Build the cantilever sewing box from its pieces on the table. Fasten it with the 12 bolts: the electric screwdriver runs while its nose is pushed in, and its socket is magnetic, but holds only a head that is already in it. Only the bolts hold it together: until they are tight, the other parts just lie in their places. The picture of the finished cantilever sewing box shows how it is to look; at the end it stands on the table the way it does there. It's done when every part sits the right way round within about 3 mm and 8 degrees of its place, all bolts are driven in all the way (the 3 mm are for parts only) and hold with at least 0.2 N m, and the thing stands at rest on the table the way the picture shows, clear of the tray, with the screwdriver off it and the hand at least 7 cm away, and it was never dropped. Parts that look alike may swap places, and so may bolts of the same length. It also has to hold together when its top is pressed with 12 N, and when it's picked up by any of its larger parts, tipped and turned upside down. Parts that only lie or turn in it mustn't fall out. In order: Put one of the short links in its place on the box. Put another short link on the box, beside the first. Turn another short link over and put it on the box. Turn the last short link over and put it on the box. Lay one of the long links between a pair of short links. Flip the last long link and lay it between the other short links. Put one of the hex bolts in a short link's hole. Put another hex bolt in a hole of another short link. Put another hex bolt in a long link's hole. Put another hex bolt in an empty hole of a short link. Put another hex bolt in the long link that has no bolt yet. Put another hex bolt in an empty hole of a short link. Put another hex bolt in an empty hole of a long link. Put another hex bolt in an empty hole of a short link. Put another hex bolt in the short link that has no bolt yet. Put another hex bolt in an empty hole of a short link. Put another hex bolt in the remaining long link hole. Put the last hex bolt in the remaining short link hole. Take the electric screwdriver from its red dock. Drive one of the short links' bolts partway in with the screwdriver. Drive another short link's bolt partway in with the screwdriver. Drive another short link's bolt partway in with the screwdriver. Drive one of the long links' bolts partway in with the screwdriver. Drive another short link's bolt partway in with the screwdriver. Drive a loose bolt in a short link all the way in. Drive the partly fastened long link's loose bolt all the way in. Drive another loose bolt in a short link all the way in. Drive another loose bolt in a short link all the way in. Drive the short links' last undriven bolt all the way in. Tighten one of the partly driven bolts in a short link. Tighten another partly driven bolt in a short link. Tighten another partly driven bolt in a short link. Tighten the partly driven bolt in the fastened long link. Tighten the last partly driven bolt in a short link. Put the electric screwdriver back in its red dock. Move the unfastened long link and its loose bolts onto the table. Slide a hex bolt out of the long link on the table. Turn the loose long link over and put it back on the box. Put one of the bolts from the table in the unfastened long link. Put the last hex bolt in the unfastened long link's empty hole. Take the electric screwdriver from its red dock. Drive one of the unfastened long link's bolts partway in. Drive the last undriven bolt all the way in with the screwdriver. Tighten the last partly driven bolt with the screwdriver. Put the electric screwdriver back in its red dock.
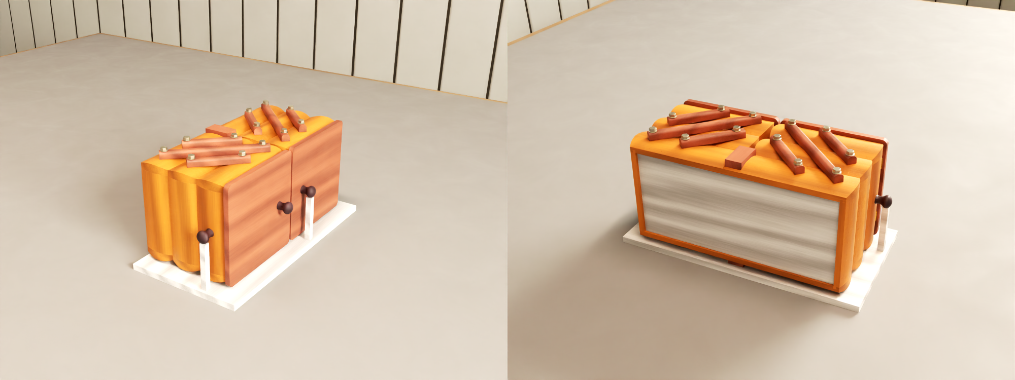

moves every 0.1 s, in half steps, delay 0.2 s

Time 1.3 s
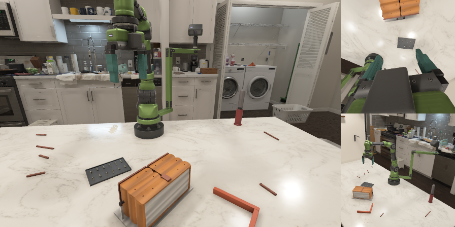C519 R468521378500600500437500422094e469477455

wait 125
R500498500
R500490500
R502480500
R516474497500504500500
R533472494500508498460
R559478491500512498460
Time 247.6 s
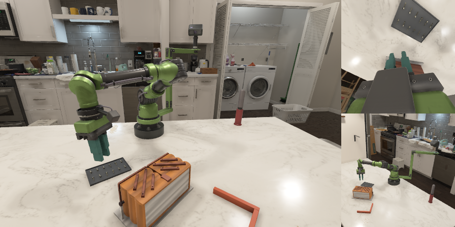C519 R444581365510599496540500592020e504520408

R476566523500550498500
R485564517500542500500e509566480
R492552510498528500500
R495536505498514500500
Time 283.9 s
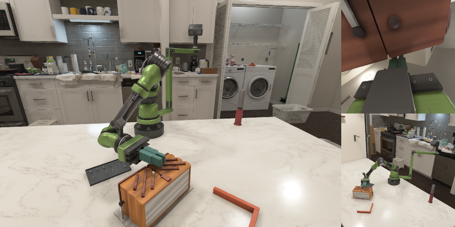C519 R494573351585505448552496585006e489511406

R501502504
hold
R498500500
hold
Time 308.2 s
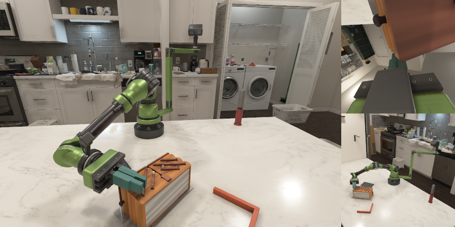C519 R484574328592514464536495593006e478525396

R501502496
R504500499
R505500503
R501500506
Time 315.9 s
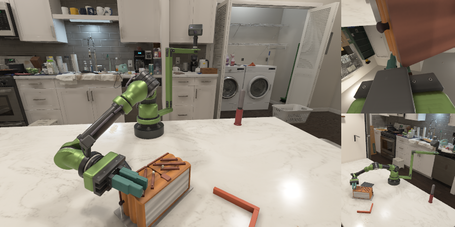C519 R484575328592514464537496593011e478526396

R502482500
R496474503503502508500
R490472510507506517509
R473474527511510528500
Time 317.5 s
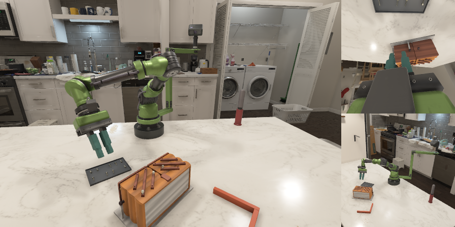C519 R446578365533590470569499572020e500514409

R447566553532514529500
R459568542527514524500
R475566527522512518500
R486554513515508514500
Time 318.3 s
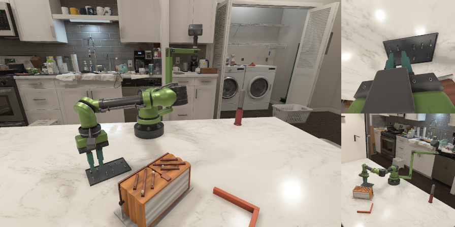C519 R431601380501600500580500560020e505538401

R500504500
R500502500
hold
hold
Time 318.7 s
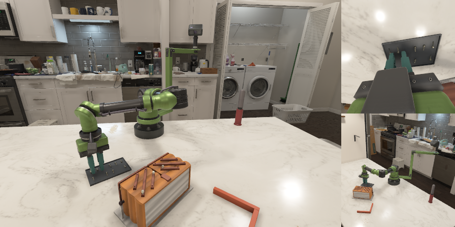C519 R431604380501600500580499559020e506540401

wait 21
R500500500500502502494
R502504502e506514501
R505508503500504500500
R504510501
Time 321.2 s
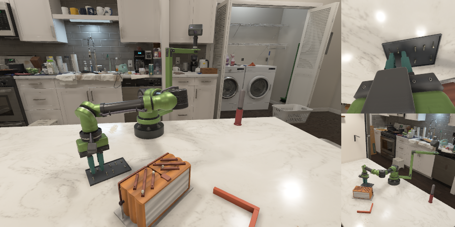C519 R431604380500600500581500559019e506540401

R502512500
R500508500
R500504500
R500502500500500500486
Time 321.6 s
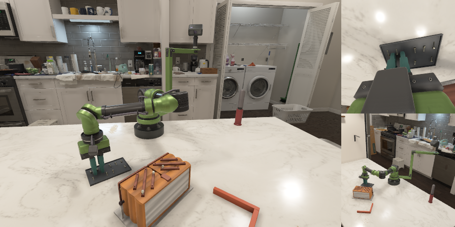C519 R432607381500600500582500557014e507543401

hold
hold
hold
hold
hold
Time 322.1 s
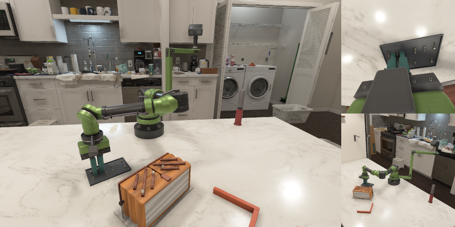C519 R432607381500600500582500557007e507543401

hold
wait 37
R500494498
R498486498
R498472498498500498500
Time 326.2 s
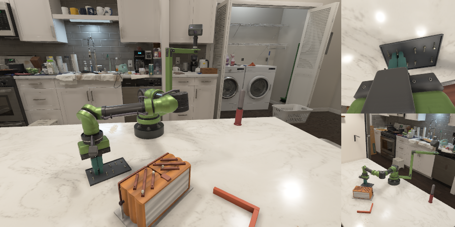C519 R432607381500600500582500557006e507543401

R502460498493498495500
R509444492488496490500
R517426485481494485500
R530420476476494480500e490422524
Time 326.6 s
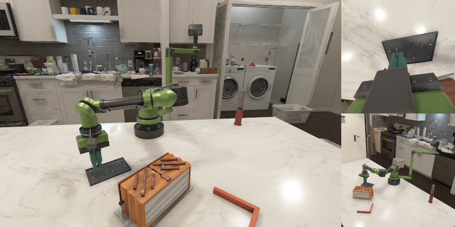C519 R432598380504600495581500559006e505534402

R542424466471492477500
R551430456469492473500
R558438451468490471500
R562446448466490470500
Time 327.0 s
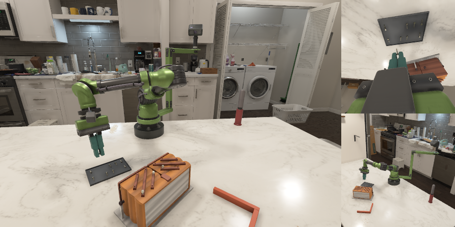C519 R441581372521594475577499563006e503517409

R565452445466490468500e488462521
R568460441465490466500
R570468438467490465500
R572476438467492463500
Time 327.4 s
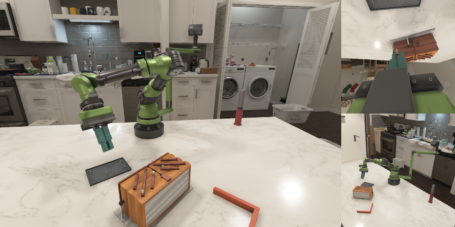C519 R453571362542580458573498569006e501510413

R572482438464492462500e486502490
R572490438464490460500
R569498443466490460500
R556506453471492463500
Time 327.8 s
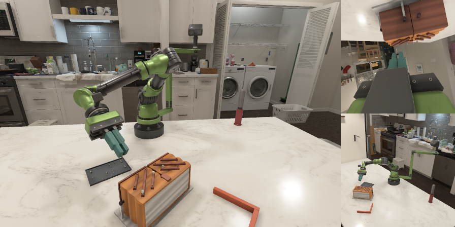C519 R471566346567548443566497575006e497508412

R540516464474492468500
R524518477481494477500e476530472
R510518490489498486500
R504514497495500493500
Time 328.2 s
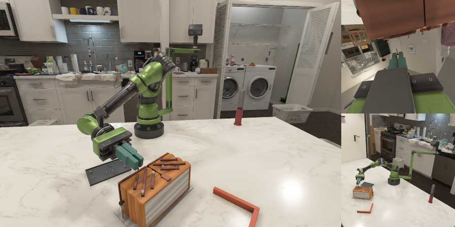C519 R481568338579519441560497580006e491513405

R502510500
R500506502
hold
R500502500
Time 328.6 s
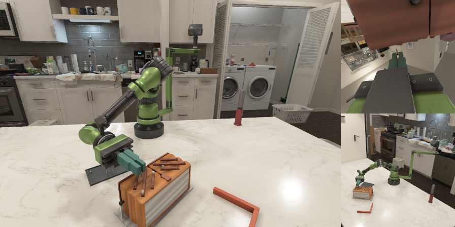C519 R481570338579515441560497580006e490515404

hold
R500500500
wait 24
R500500498
R495502493
R487506486
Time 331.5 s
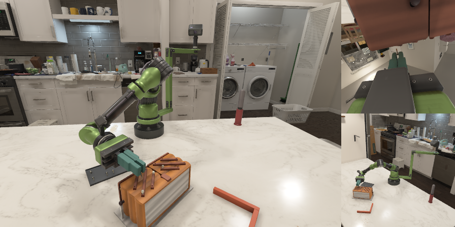C519 R481570338579515441560497580006e490515404

R484508481
R484508481
R489508486
R495508493
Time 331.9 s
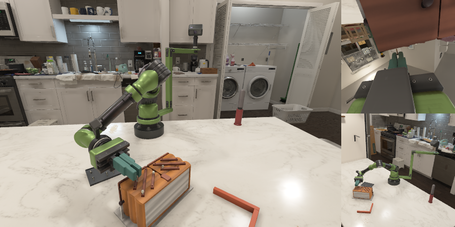C519 R479572335579515441560497580006e488517402

R498508498
R500506500
hold
R500502498
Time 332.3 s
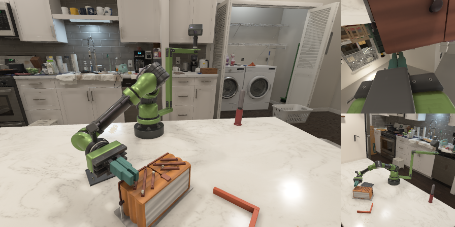C519 R478573333579515441560497580006e486520401

R502500498
R504500499
R502500502
R501500504
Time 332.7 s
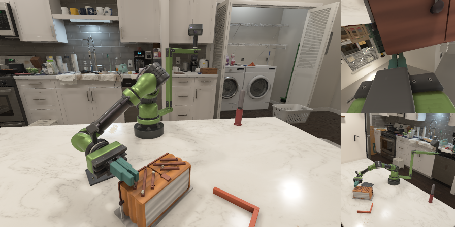C519 R478574333579515441560497580006e486520400

R499502504
R496502501
R495500497
R499500496
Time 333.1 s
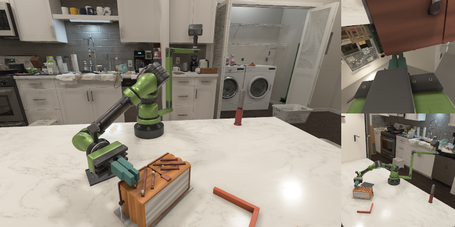C519 R478574334579515441560497580006e486520401

R502500498
R504500499
R504500501
R501500504
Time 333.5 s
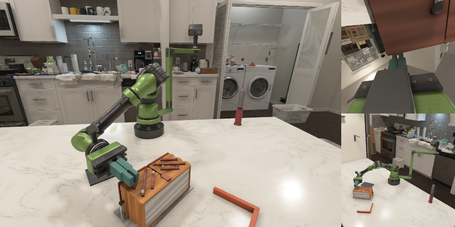C519 R478574333579515441560497580006e486520400

hold
R496500501
hold
hold
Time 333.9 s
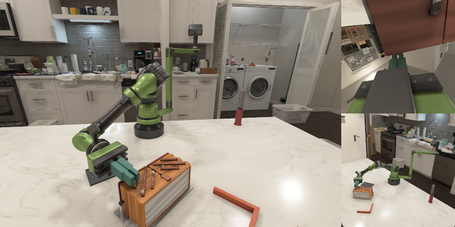C519 R478574334579515441560497580006e486520401

hold
hold
hold
hold
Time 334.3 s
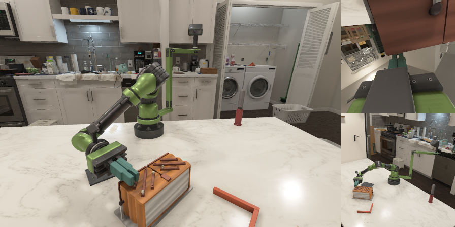C519 R478574334579515441560497580006e486520400

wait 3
R500502502
R500506502
hold
R501502496
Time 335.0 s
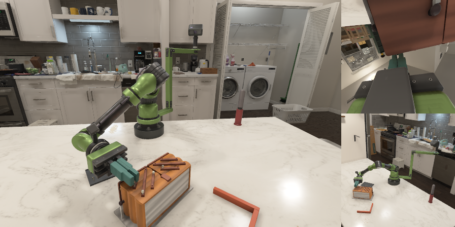C519 R478574334579515441560497580006e486520400

R503502495
R502502498
R500504498
hold
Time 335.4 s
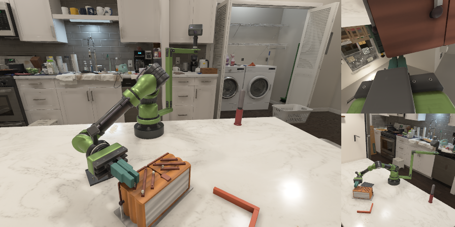C519 R478575333579515441560497580006e486520400

R500502500
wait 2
R502500500
hold
R500502502
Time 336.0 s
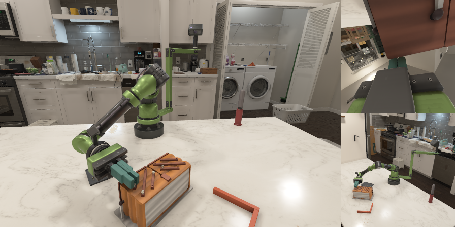C519 R478575333579515441560497580006e486521400

hold
R498502500
R498502498
R499502496
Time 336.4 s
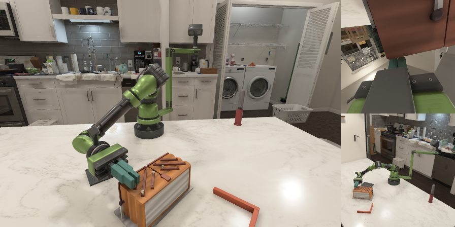C519 R478575333579515441560497580006e486521400

hold
R502502502
hold
hold
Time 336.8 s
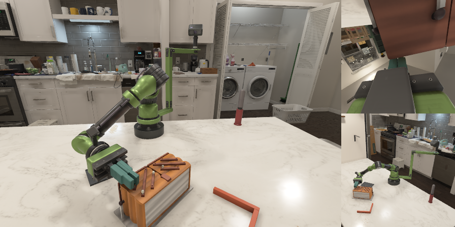C519 R478575333579515441560497580006e486521400

R500500500
hold
hold
hold
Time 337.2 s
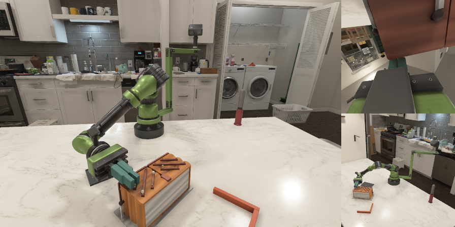C519 R478576333579515441560497580006e486521400

hold
hold
hold
hold
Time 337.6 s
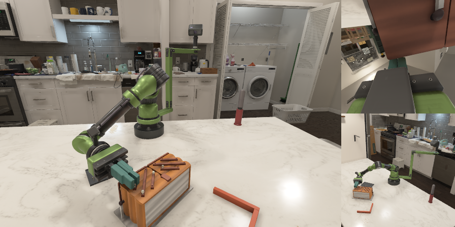C519 R478576333579515441560497580006e486521400

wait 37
R500500500500500500515
R500500500500500500505
hold
hold
hold
hold
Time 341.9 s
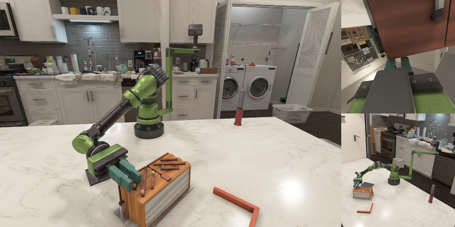C519 R478576333579515441560497580021e486521400

R500498500
R500488500e507498503
R498476502500500502509
R491472508508502511500
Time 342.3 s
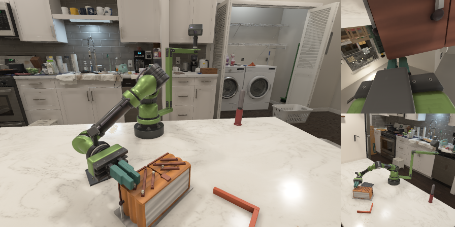C519 R478575333579515441560497580011e486521400

R481472518515504524500
R460478534523506536500
R440488550528508544500e531466533
R428498562531510545500
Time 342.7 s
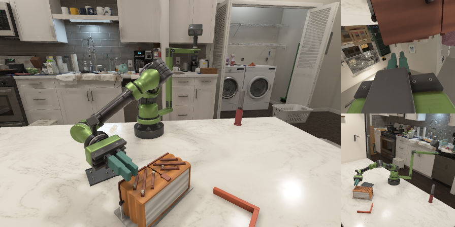C519 R476570335576525441562498579011e490516404

R423510567533510545500
R421520568532510543500e520500510
R421528566532510543500
R422534563532510541500
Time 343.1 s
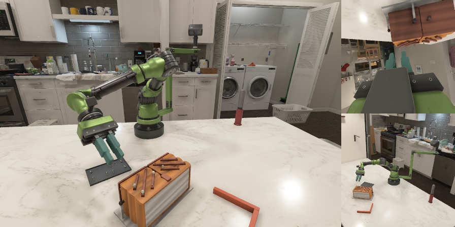C519 R459570349555565447568503573020e497510410

R426538563532512539500
R430546560534512539500e523548480
R431554556533510537500
R437564552533512535500
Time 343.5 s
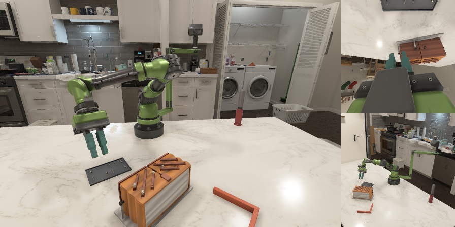C519 R444576362531586459572507569020e500514409

R444570549531512533500
R458572538526510528500e522592478
R470570526520508523500
R484554513513506516500
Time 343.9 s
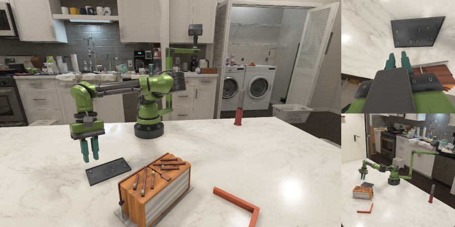C519 R429591374501599483576510564020e505534402

R495538505507502507500
R500524502505500503500
R500516500
R502510498
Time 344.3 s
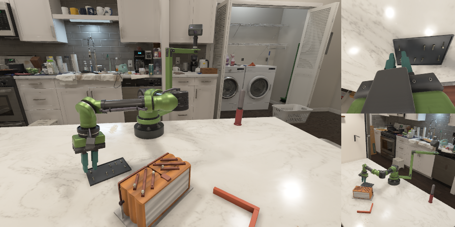C519 R426601377491599492577512562020e507543401

hold
hold
hold
hold
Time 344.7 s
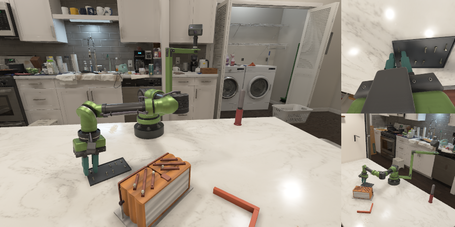C519 R426604377491599493577512563020e507545401

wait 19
R500500502500500500494
R503504504
R505508503
R502510502500500500504
R500510500
R498508500
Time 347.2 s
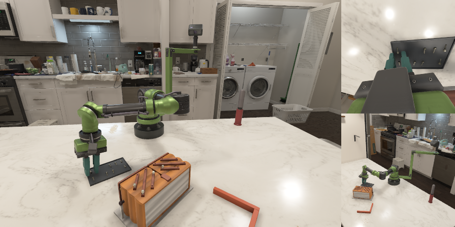C519 R427605377491599493577512563014e508546402

hold
R500502500
R500500500500500500486
hold
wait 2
